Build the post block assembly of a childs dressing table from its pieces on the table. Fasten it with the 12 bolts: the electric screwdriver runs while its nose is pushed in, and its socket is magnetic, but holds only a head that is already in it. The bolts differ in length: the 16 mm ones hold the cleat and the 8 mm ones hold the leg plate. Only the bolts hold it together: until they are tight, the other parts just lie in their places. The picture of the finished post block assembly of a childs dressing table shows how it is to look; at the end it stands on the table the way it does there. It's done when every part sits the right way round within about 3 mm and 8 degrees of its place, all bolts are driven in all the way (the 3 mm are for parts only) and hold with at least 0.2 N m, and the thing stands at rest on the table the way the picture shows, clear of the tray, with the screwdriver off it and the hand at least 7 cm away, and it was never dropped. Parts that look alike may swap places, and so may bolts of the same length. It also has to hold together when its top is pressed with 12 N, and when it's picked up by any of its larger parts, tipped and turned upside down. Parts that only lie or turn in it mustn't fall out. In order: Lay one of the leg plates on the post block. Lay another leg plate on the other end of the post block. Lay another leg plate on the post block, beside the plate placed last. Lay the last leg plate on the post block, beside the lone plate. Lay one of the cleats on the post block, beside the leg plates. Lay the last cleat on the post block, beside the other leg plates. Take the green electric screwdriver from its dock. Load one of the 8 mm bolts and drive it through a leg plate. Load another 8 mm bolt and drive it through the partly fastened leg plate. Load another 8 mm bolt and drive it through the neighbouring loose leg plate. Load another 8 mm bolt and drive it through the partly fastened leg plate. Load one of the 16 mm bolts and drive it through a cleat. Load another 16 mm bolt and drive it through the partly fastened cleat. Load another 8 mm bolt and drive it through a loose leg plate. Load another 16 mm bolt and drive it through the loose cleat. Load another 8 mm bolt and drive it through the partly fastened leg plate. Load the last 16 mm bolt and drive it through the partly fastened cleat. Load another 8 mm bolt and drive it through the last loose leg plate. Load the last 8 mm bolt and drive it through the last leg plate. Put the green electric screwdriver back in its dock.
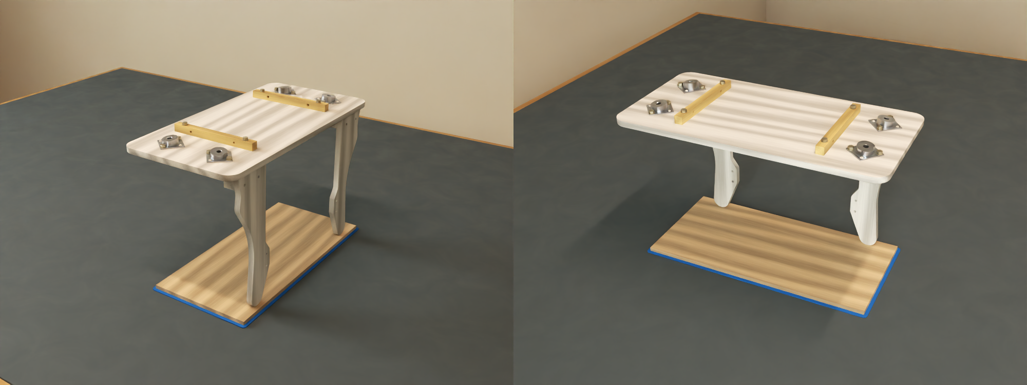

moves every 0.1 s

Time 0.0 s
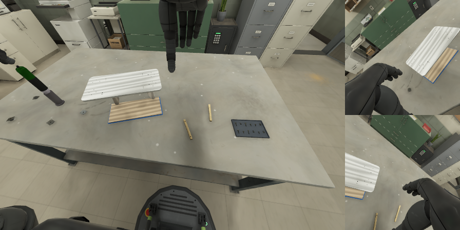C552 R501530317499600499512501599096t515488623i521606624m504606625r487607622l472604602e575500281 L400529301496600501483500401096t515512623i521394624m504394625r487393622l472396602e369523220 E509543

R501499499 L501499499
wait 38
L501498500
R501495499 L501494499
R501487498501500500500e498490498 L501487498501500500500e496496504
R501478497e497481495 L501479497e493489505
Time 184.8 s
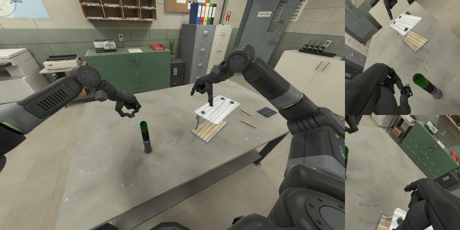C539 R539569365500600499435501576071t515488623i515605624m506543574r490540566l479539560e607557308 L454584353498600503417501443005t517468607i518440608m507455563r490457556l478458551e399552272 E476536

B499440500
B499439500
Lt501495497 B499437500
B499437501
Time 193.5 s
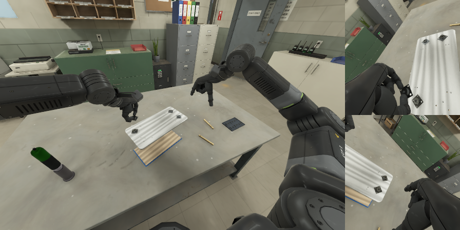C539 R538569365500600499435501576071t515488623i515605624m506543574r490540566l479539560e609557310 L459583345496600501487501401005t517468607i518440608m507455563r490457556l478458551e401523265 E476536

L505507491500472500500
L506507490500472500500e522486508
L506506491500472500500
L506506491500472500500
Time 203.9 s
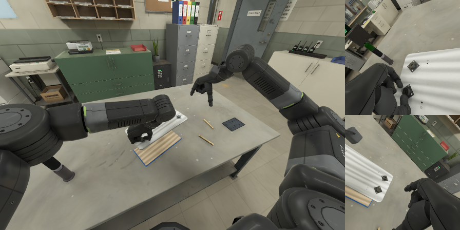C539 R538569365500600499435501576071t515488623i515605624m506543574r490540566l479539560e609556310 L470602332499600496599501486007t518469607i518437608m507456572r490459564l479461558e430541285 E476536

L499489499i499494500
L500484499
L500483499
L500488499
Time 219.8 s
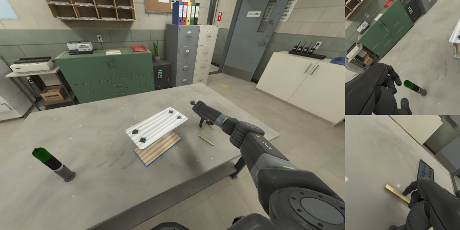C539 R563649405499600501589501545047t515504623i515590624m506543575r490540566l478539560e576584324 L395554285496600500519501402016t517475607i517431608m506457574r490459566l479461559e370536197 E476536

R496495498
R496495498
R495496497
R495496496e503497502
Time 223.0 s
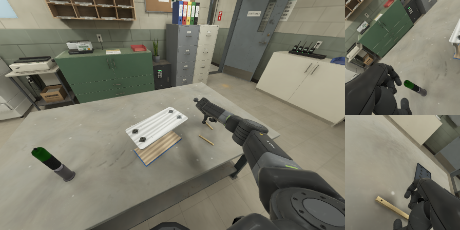C539 R569645407499600500589501545028t516516609i516575608m506543575r490540566l478539560e578581325 L395554285496600500519501402016t517475607i517431608m506457574r490459566l479461559e370536197 E476536

R501505499t501510498i501495500
R500505499t501509499i501495500
R500505499t500501500i500498499
R500505499t500501498i501492497m500500498r500501499l500500498
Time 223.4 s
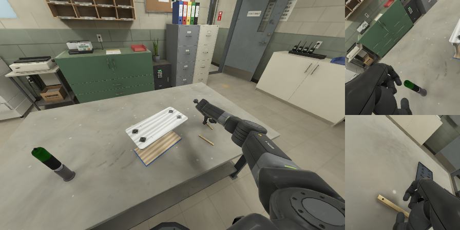C539 R569647407499600500590501545014t517526606i517568608m506543575r490540566l478539560e577582325 L395554285496600500519501402016t517475607i517431608m506457574r490459566l479461559e370536197 E476536

R501505499t501509496i503485494m500500497r500500497l501500497
R500505500t502518493i504481491m500500497
R500505500i502488495m500500497r500500497l501501497
R500505499t500494503i497512506m500500503r500500502l500500502
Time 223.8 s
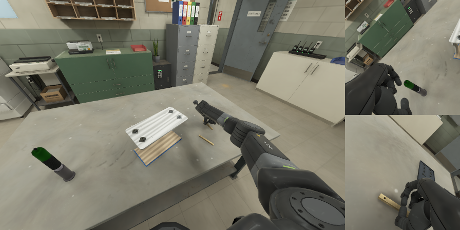C539 R569650407499600500589501545000t518539601i522551601m506543571r490540562l479540556e576583325 L395554285496600500519501402016t517475607i517431608m506457574r490459566l479461559e370536197 E476536

R501505499i496514507r500501503l500500502
R500505499t499490504
R500504499r500500502l500500502
R500503499
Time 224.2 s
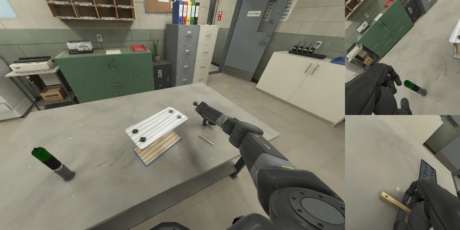C539 R569652407499600500589501545010t517529606i518565608m506543575r490541566l479539559e575584324 L395554285496600500519501402016t517475607i517431608m506457574r490459566l479461559e370536197 E476536

R500502499
R500501500
R500501500
hold
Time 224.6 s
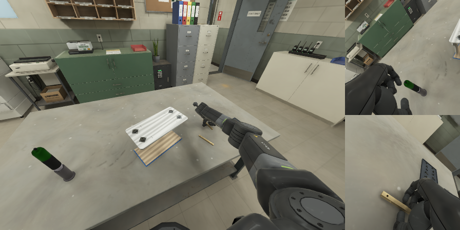C539 R569653407499600500590501545010t517528606i518565608m506543575r491540566l479539560e574585325 L395554285496600500519501402016t517475607i517431608m506457574r490459566l479461559e370536197 E476536

R500501499
R500502499
R500499499i499501501
Ri499501501
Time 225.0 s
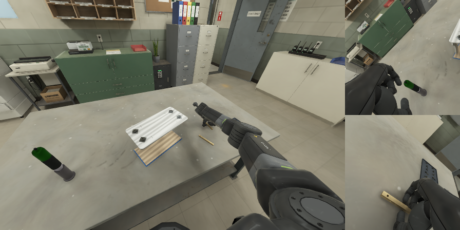C539 R569653407499600501589501545011t517528606i518565608m506543575r491540566l479539560e574585325 L395554285496600500519501402016t517475607i517431608m506457574r490459566l479461559e370536197 E476536

hold
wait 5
R501498499
Rt500503501i500497501
Rt500504500i500495500
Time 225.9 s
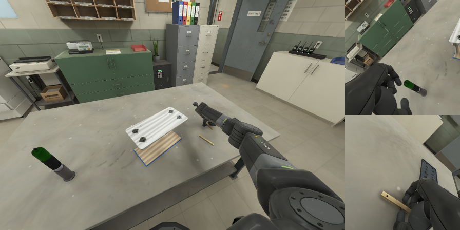C539 R569653407499600501590501545009t517530606i517564608m506543575r491540566l479539560e574585324 L395554285496600500519501402016t517475607i517431608m506457574r490459566l479461559e370536197 E476536

R500498500t500504500i501495500
Rt500503500i501494500
Ri501495500
Rt500502500i500494500
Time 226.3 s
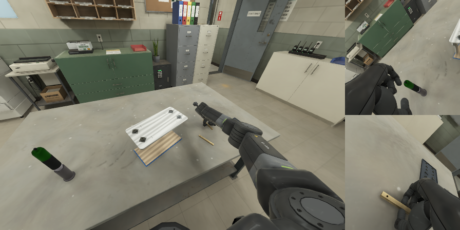C539 R569653407499600500590501545001t517534606i519557608m506543575r491540566l479539560e574585325 L395554285496600500519501402016t517475607i517431608m506457574r490459566l479461559e370536197 E476536

Rt500502500i500494500
Rt500503500i500497500
R500499499t501501499i501498498m500500499r500500499l500500499
Rm500500497r500500497l500500497
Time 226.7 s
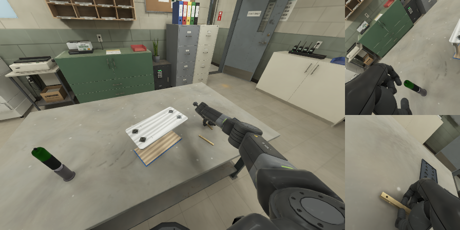C539 R569653407499600501590501545000t518534607i519555608m506543574r491540566l479539559e574585325 L395554285496600500519501402016t517475607i517431608m506457574r490459566l479461559e370536197 E476536

hold
Rt500503499i500497499m500500497r500500497l500500497
Rm500500497
Rr499501498
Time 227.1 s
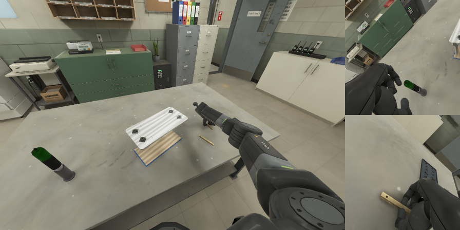C539 R569653407499600501590501545000t518534606i519555608m506543570r491540562l479539556e574585325 L395554285496600500519501402016t517475607i517431608m506457574r490459566l479461559e370536197 E476536

Rt500502499m500501498
hold
hold
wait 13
R500497499
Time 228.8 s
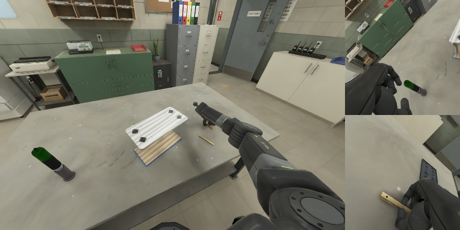C539 R569653407499600501590501545000t518534606i519555608m506544568r490541561l478539556e574585325 L395554285496600500519501402016t517475607i517431608m506457574r490459566l479461559e370536197 E476536

R500494499
R500488499500499500500
R500481499500498500500
R498473498500495500500
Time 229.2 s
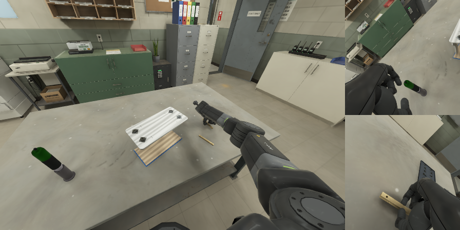C539 R569649407499600500589501546000t518534606i519555608m506544568r490541561l478539556e577583324 L395554285496600500519501402016t517475607i517431608m506457574r490459566l479461559e370536196 E476536

R496467496500490500500
R493462494500484501500
R490460492500479501500
R487458491500475500500
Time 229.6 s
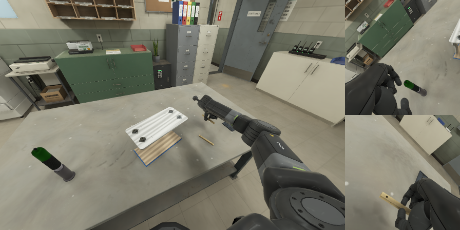C539 R566635405498600500578501562000t518534606i519555608m506544568r490541561l478539556e587579321 L395554285496600500519501402016t517475607i517431608m506457574r490459566l479461559e370536197 E476536

R486458490500473500500i501497498
R486457490500472500500e527480490
R486458490500472500500
R486458491499472500500
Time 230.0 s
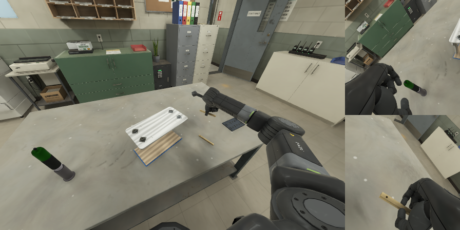C539 R562619400499600500550500586000t518534606i519555608m506544568r490541561l478539556e598571317 L395554285496600500519501402016t517475607i517431608m506457574r490459566l479461559e370536197 E476536

R486458492499473501500
R485457492500473501500
R485457491500472501500
R485457491500472500500
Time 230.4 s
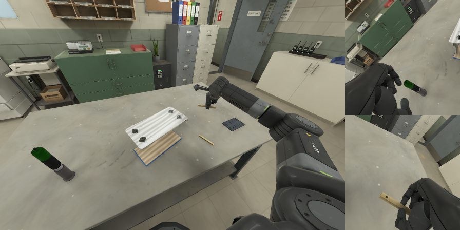C539 R557603396499600499515501599000t518534606i519555608m506544568r490541561l478539556e603566314 L395554285496600500519501402016t517475607i517431608m506457574r490459566l479461559e370536197 E476536

R485458491500472500500
R483463490500472500500
R480469487500472500500e502489499
R475478484500473500500
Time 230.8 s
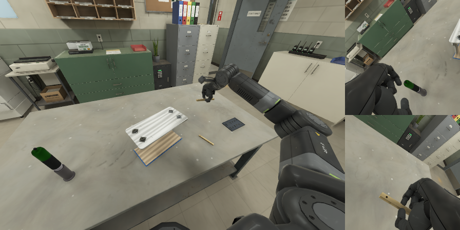C539 R552589392500600499477501597000t518534606i519555608m506544568r490541561l478539556e605562314 L395554285496600500519501402016t517475607i517431608m506457574r490459566l479461559e370536197 E476536

R470486481500473501500
R466494478499472501500
R463497477499472500500
R462499477500472500500
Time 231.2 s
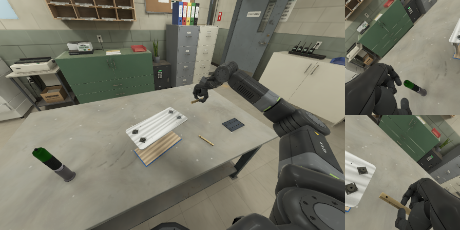C539 R540586385500600499443501582000t518534606i519555608m506544568r490541561l478539556e603562315 L395555285496600500519501402016t517475607i517431608m506457574r490459566l479461559e370536197 E476536

R462500476500472500500
R462499476500473500500
R461499476500473501500
R461499476499473501500
